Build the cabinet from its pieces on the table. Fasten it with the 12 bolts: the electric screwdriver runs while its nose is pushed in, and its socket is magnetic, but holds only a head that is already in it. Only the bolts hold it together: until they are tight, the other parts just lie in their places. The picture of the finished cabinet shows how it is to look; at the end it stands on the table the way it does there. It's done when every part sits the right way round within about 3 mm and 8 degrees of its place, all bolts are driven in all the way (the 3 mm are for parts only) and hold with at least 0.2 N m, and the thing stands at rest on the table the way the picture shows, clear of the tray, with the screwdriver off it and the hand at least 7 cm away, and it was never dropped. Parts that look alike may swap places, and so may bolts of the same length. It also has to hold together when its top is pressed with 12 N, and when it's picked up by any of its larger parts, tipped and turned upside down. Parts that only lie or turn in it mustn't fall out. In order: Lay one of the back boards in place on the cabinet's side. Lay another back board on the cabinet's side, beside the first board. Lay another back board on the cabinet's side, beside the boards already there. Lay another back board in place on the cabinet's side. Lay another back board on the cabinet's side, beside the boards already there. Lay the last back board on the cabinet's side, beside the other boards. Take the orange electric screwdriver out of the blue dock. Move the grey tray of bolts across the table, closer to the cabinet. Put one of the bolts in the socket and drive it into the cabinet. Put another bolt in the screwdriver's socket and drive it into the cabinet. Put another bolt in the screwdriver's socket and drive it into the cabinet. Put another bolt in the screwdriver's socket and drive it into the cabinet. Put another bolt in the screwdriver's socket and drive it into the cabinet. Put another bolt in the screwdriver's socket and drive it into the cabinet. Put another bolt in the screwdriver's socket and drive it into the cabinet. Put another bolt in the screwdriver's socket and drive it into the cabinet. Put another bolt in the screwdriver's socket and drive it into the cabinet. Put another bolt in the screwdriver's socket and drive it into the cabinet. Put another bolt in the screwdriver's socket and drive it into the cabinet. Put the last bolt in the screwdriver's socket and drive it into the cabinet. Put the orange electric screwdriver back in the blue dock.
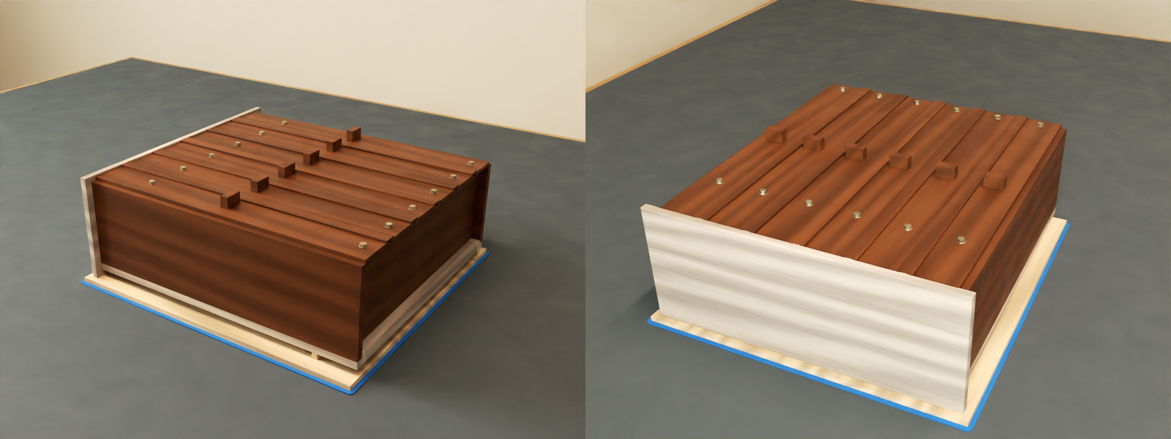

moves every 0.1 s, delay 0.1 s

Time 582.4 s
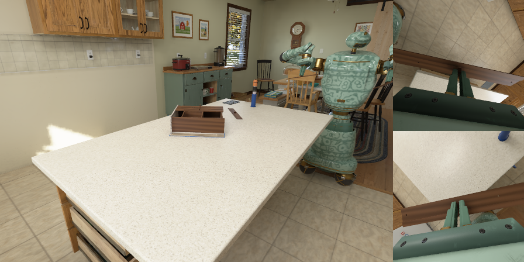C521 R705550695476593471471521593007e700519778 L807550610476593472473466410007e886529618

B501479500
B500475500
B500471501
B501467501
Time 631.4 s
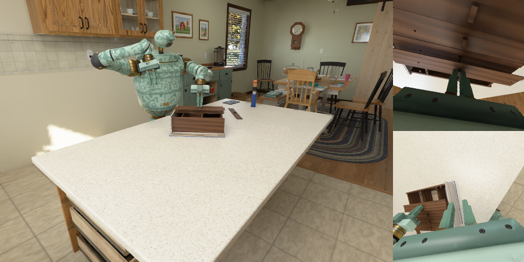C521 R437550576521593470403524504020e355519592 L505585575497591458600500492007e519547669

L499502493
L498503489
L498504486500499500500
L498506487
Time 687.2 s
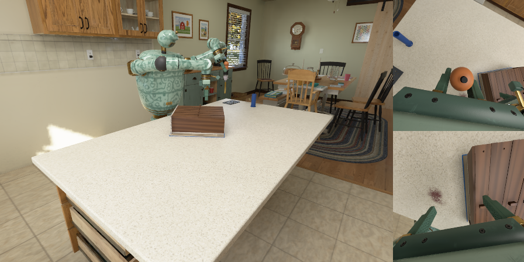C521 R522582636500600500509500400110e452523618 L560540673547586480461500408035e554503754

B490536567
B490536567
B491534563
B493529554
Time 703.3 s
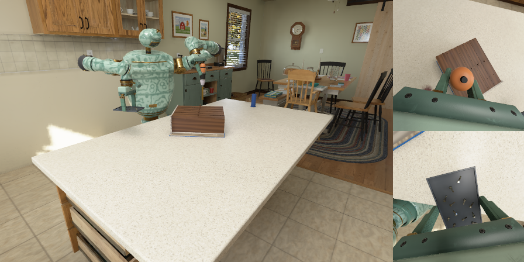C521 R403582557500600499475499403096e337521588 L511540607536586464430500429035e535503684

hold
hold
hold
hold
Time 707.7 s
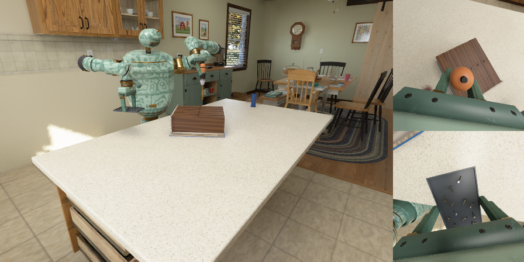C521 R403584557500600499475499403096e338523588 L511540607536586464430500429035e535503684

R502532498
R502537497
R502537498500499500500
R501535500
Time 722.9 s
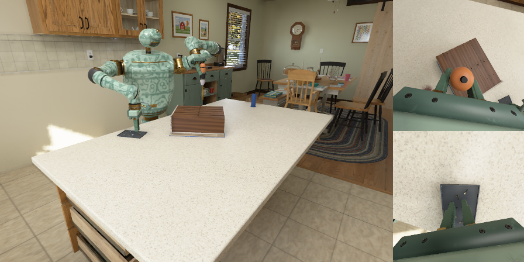C521 R412615555500600500500500400016e350539586 L511540607536586464430500429035e535503684

R500509501
R499511501500499500497
R499510501
R499507501
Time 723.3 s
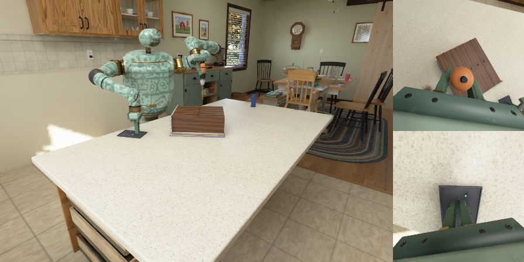C521 R412619555500600500502500400010e351542586 L511540607536586464430500429035e535503684

R499504501
R500503500
hold
hold
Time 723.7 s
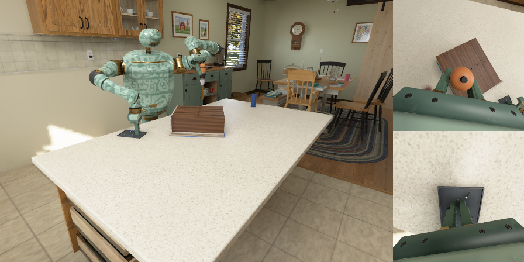C521 R412620555500600500502500400010e351542586 L511540607536586464430500429035e535503684

R500501501500500500497
hold
R499501501500500500497
hold
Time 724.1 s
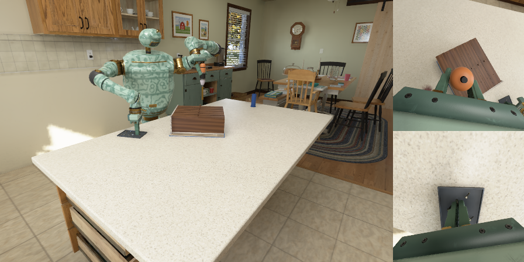C521 R412620555500600500502500400002e351542586 L511540607536586464430500429035e535503684

hold
hold
hold
R499501500500500500506
hold
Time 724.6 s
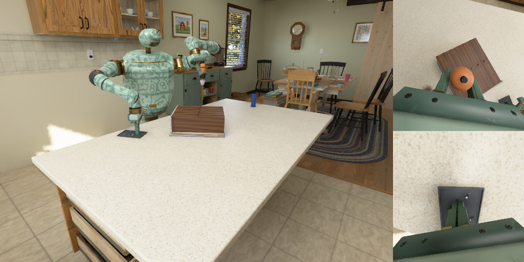C521 R412620555500600500502500400002e351542586 L511540607536586464430500429035e535503684

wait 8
R500499501 L497498500500502500500
R500495502500500499500 L492498499500505500500
R503488505501498495500 L483499496500510500500
R509481511503497489500 L470500491500517500500
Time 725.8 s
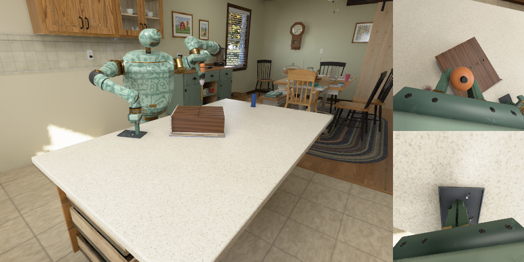C521 R413619555501600500502500400002e349542586 L509540607534586463426500433035e534503683

R517479519506495482500 L459502487500524500500
R525479529509492474500 L452502485499530500500
R531479536510491467500 L448503484499533500500
R534479539510491464500 L447504485499533500500
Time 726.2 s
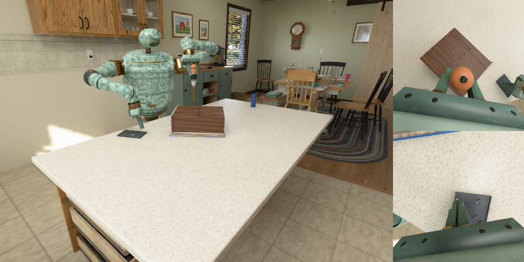C521 R421610565531594510513507401002e337546588 L491541601518586452406500465035e532506675

R536479540510491462500 L445504485500534500500
R536480540509492461500 L444502484500534500500
R532481536507494463500 L445501484499534500500
R527481530506495466500 L446501486499534500500
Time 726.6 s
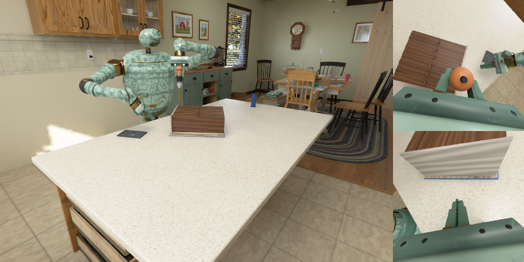C521 R437602581573563527529507405002e330562594 L467543594493586450401500514035e527511662

R520482523504496472500 L450502488499533501500
R512487514503498481500 L458506490499529501500
R507492507502499489500 L471509493499523500500
R503496503501500495500 L484509497500516500500
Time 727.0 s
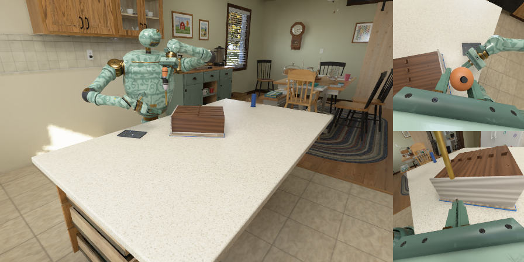C521 R444596589588533533535501406002e330573600 L448546589472586458417501556035e520518651

L493506500500509501500
R500499501 L497502501499504501500
hold
hold
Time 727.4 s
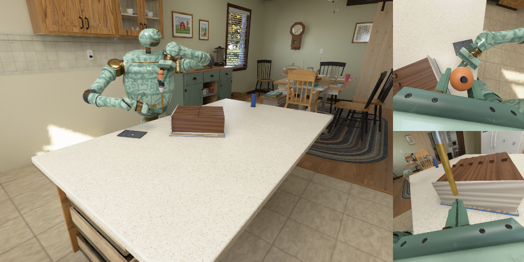C521 R444595589589531533535500406002e330574600 L445548589466586461425501566035e520521650

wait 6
R500499501500500500504
R501496501
R502494501
R502493501
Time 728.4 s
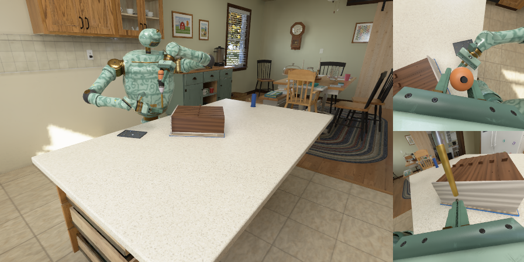C521 R445594589589531533535500406002e330573600 L445548588466586461425500566035e520521650

R502493501
R501495501
R500497501
hold
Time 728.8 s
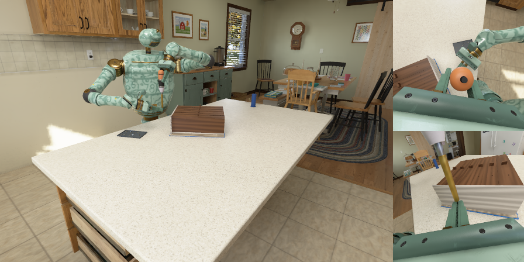C521 R446592590589531533535500406002e330572599 L445548589466586461425500566035e520521650

R499498500
R498498499
R497498500
hold
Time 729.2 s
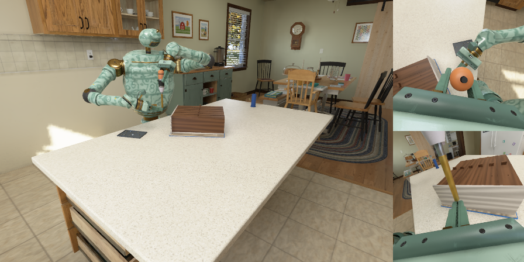C521 R445592589589531533535500406002e330572599 L444548588466585461425500566035e520521650

R498498502500500499500
R499498500501500497500
R501497499502500495500
R502498500503500493500
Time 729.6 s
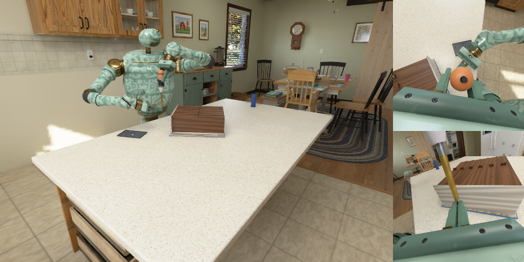C521 R445592589590528534535500406002e330574601 L445548588466585460425500566035e520522651

R502498501503500491500
R501498502503500491500 L500500501501500499500
R501497502503500492500
R501495502502500495500
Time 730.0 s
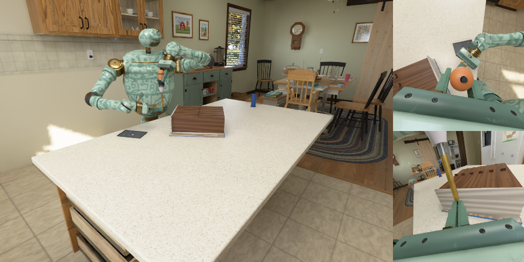C521 R446592589593515535535500406002e331580604 L445548588466586461425500566035e520521650

R502493502
R502493502
R501494501
R501495501
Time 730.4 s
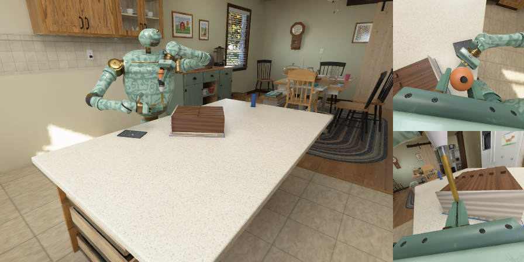C521 R446590590593514535535500406002e331580604 L445548588467586461425501566035e520520650

hold
hold
hold
R500499500
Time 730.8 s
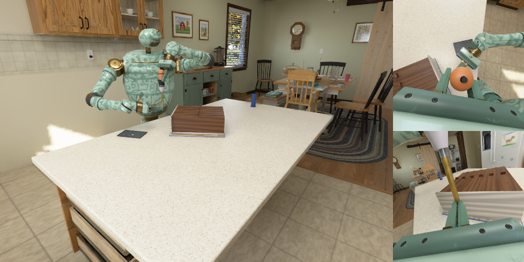C521 R446590590593514534535500406002e331580604 L445548588467586461425501566035e520520650

R499501500
R499502500
R498502500
hold
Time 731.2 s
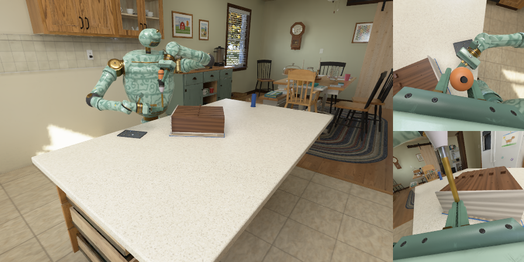C521 R446591590593514535535500406002e331580604 L445548588467586461425501566035e520521650

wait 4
R500500500
R500501500
hold
R499501501
